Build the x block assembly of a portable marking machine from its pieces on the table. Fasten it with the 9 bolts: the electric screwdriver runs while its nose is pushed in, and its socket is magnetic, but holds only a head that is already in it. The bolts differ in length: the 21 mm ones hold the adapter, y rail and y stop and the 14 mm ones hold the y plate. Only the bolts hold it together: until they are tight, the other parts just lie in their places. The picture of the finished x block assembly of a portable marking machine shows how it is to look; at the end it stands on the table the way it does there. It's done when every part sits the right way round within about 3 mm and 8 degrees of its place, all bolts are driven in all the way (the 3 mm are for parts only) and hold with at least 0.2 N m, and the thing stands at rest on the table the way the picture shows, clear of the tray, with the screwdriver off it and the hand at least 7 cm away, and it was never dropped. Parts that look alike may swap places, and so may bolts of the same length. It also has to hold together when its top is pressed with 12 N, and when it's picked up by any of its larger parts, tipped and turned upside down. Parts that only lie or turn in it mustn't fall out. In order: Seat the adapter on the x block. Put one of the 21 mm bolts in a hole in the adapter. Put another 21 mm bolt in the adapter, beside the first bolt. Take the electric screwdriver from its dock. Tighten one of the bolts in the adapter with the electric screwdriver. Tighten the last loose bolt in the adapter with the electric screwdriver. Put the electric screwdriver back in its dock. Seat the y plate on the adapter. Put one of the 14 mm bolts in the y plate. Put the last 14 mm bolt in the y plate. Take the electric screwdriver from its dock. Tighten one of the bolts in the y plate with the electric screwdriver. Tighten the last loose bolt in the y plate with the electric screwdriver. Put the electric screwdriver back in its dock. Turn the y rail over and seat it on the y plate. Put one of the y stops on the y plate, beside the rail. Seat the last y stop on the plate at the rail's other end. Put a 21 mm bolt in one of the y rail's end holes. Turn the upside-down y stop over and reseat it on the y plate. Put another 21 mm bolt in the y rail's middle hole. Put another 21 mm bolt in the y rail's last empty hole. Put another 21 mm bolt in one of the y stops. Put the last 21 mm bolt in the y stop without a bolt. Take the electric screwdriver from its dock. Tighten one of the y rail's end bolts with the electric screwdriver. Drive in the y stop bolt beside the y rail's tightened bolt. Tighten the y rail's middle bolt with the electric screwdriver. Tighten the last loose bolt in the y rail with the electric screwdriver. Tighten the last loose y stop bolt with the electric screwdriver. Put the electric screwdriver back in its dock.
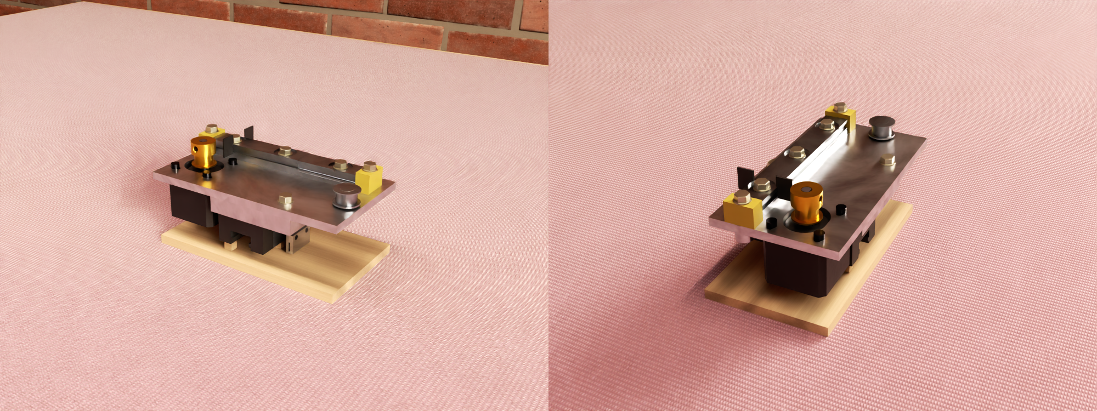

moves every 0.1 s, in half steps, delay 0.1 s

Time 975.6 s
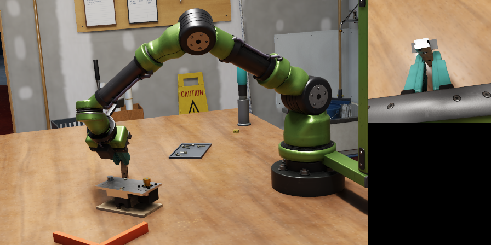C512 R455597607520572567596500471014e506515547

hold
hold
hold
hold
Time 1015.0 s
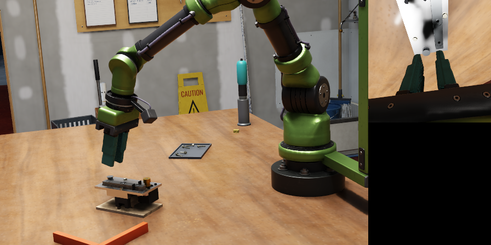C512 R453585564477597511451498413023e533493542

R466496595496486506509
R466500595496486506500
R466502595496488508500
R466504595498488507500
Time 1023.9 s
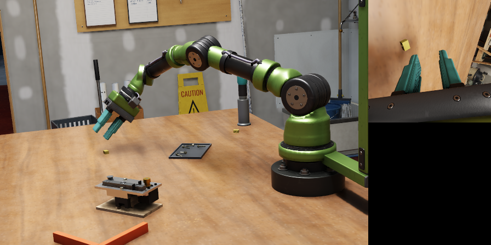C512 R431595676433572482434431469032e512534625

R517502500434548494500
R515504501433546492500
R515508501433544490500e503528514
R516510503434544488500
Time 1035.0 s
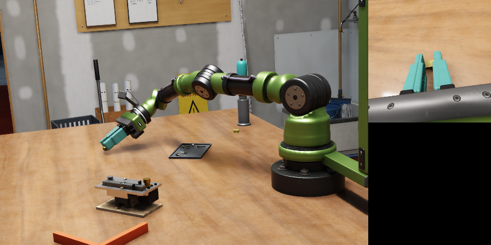C512 R433602672424551459453501588016e514554631

R496454442485500476500
R496458423479500465500e461442444
R497468410476500458500
R501474402477502455500
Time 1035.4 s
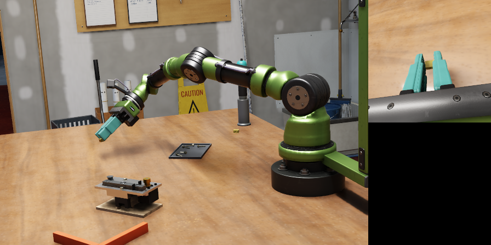C512 R432593659435559453456521587016e507541622

R505478401479504452500
R504482399482504449500
R499484396485506448500
R501486397488508449500
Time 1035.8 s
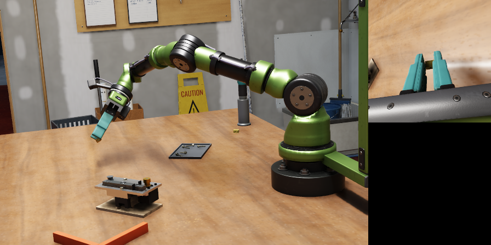C512 R433589638456571445471547584016e501531608

R504490399492508450500e476486428
R507492400497510450500
R508492397499510449500
R510492399503512450500
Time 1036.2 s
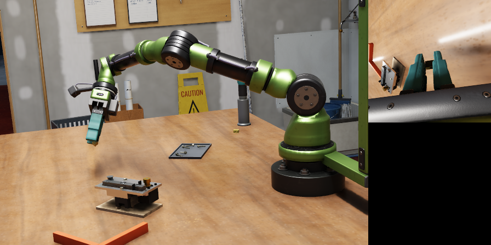C512 R434586616480581444496556583016e496528593

R512492398508512450500
R512494398510514452500
R512496398513514453500
R515498399517514453500
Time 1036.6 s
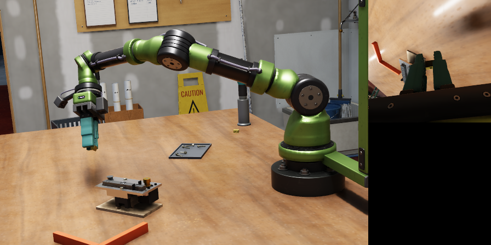C512 R436585595505586450524548585016e494526577

R517500400522514456500
R518506402525514457500
R517512405526514461500
R513520419525514468500
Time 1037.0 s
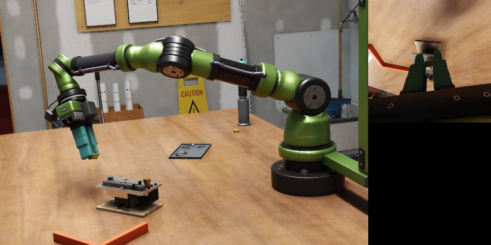C512 R440586573529588463544522587016e494529563

R512526434521510475500
R511530454515508482500
R509530471509504490500
R506528487
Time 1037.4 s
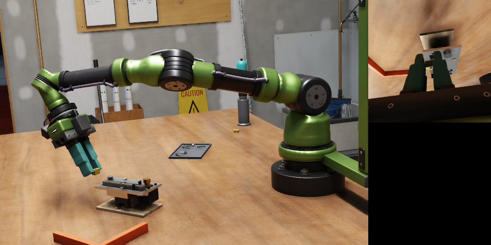C512 R443591561542587473553501585016e494535555

R505520496
R504512499
R500504500500500500500
hold
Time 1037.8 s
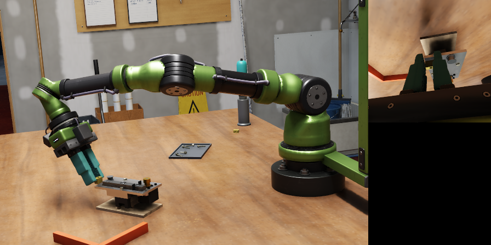C512 R444595559542587474553500585016e494537552

R500500500
hold
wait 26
R502502499
R502504499500502500500
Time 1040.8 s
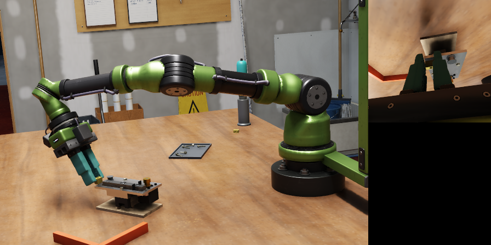C512 R444595559542587474553500585016e494537552

R504504499
R506504498
hold
R502502499
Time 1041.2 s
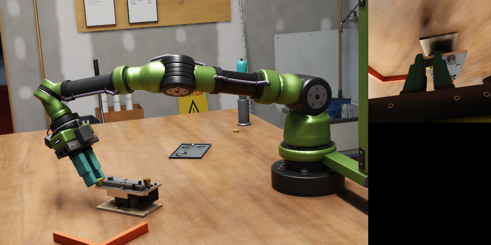C512 R445596559542587473554500584016e494537550

R500504500
hold
R500502500
hold
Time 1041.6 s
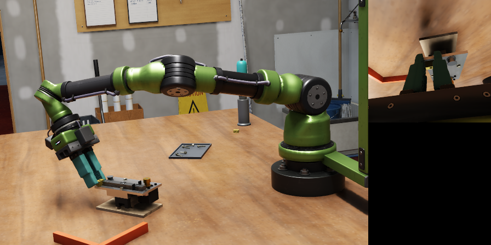C512 R445596559542587473553500585016e494537550

hold
hold
hold
R500502500500500500515
R500502500500500500504
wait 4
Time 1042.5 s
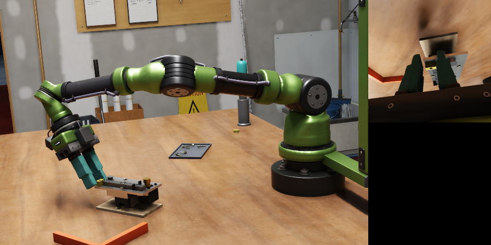C512 R445597559542587473553500585020e494537550

hold
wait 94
R500496500
R496492501
R493482505
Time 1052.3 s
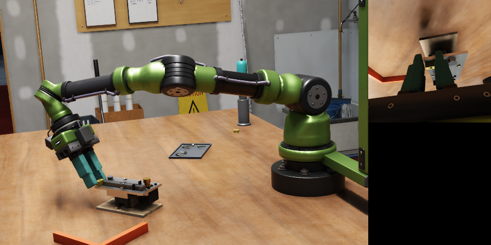C512 R445596559542587473554500584020e494537550

R491472510
R492462520499498503500
R497458533498494507500
R507462549498490511500
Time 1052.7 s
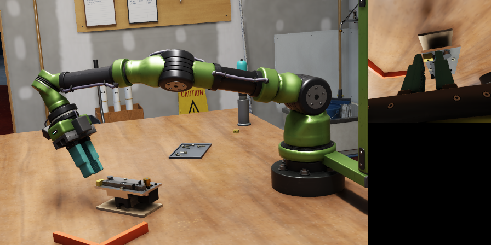C512 R443590562541587473552501585020e494535554

R517470566497486516500
R525480582497482520500
R528490590498480524500
R534496594498478524500
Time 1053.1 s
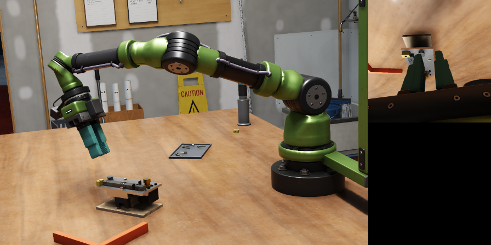C512 R447584577532591475542510590020e497526555

R536498595500478523500
R539500597504478522500
R538502595506478521512
R542502593507476519500
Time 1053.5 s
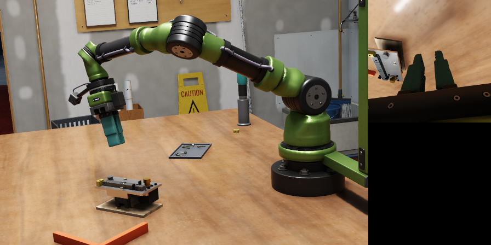C512 R454584598519596480525515596020e500518557

R544502593508476516500
R546502592511476513500
R546504592511476513500
R546506592512476510500
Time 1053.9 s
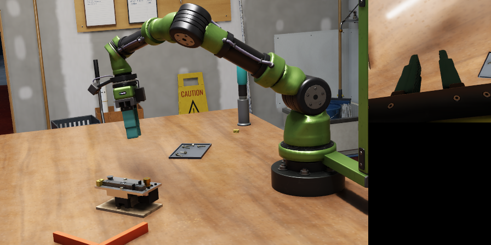C512 R464584618510599489506511599032e503512562

R548506591514476510500
R552506592513476508500
R554506591515476505500
R554506591516476503500
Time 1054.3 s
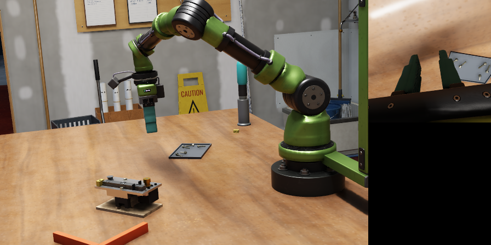C512 R474586638504600499488501599032e504509569

R556506590515476501500
R558508590515478499500
R559508587516478498500
R560506585518476496500
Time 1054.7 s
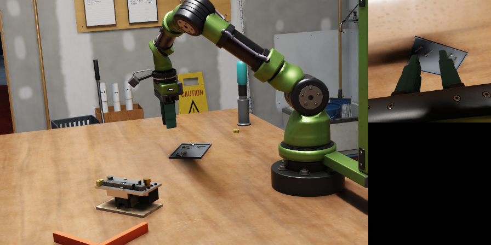C512 R486587657503599511471490595032e506507578

R561508582516476492500
R561510582516478490500
R561512582516478490500
R561514582515478488500
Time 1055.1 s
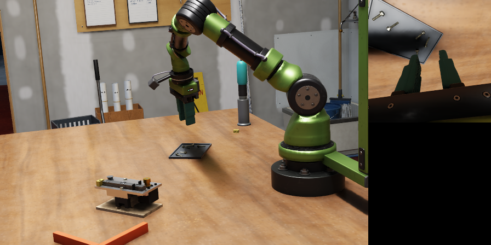C512 R499589675505597523455482587032e507507587

R564516583514478485500
R568516582513478483500
R569516579512478481500
R569516579512480479500
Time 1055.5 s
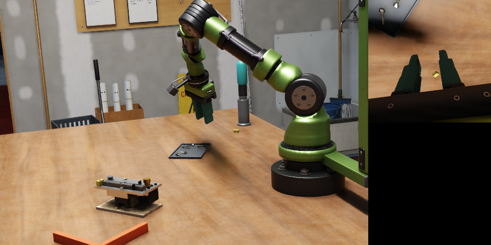C512 R513592693512593534439480576032e508510599

R571516579509480478500
R572516576508480476500
R574518575508482476500
R571522568506484476500
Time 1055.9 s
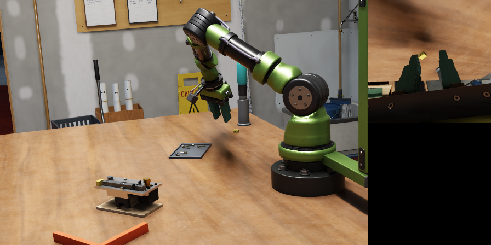C512 R528596709522588542425487565032e511516611

R567526561505484477500
R551526548503488480500
R536524534502492487500
R518520519502494493500
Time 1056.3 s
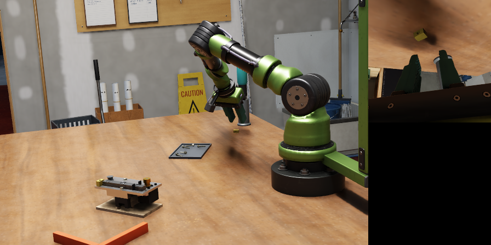C512 R541602721531583547418498557032e514524622

R509516507
R501510502
hold
hold
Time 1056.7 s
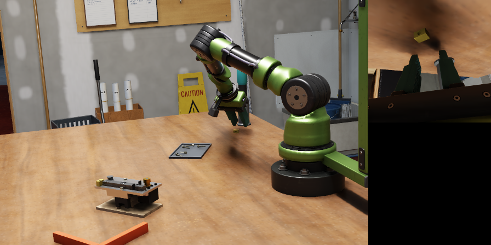C512 R543605723531582548417499556032e514527624

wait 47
R499496498
R499488496496496501500
R495476491492488503517
R491464486487480505500
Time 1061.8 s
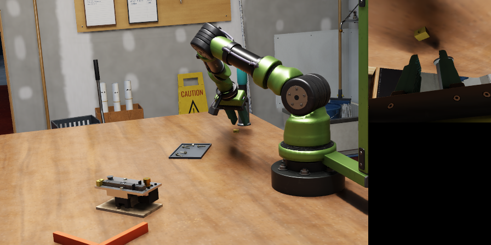C512 R542603722530583547416499554032e515526624

R484460480481472507500e537444495
R484460478478468510500e537450495
R486468479480470509500
R489480483486478507500e518478498
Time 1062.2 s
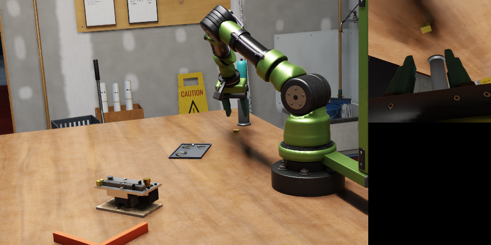C512 R539595718516590541407500536049e522515623

R494490489493486505500
hold
R500498500
hold
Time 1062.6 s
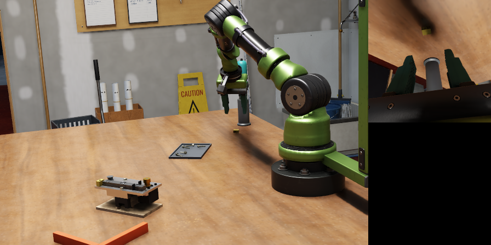C512 R538593716510592538404499527049e525512622

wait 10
R499506498
R499514498e490512502
R497526497
R499536496e485522505
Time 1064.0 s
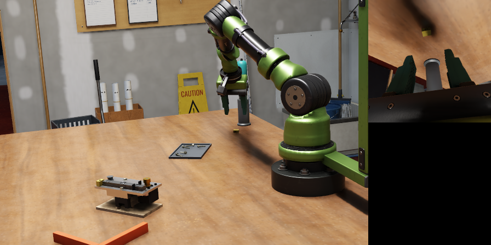C512 R538594716510592538404499527049e524513622

R499544496
R499546498e482532509
R500540500498502501500
R500530500
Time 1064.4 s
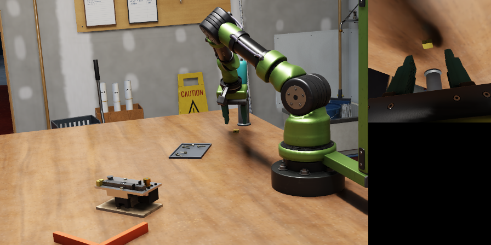C512 R538602716510592538404499527049e520518624

R501520502
R501512504
hold
hold
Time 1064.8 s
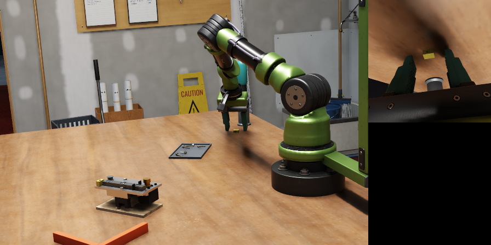C512 R538607716510592537404499528049e520521625

R498500501500500500460
R498500501500500500460
R500500500500500500460
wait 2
R500500500500500500462
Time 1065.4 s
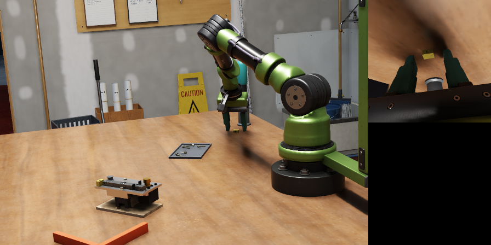C512 R538607716510592537404499528038e520521626

hold
hold
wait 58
R500494500
R502484499
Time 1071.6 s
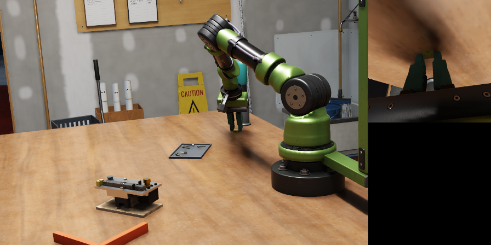C512 R538607716510592537404499528016e520521626

R499470496500498500500
R495458491500494500500
R486454478497486499500
R476454464497476499500
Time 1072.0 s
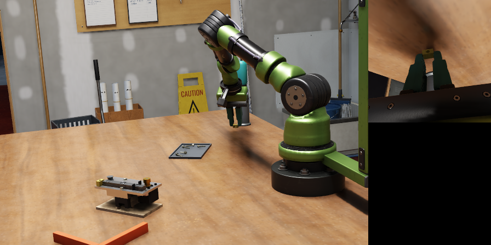C512 R538602715509592537404499526016e520517623

R464462447496464499500
R453474434494456500500
R446484422493450498500
R446488415495448498500
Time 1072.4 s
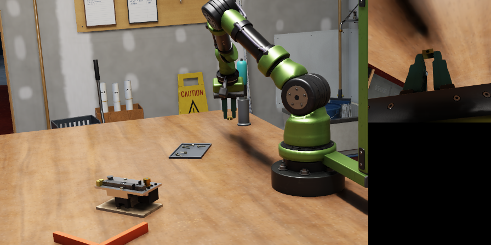C512 R530594705501593536400500502016e523505615

R449490412496448499500e526450448
R449494412496446499500
R449496412496444499500
R449496412496446499500
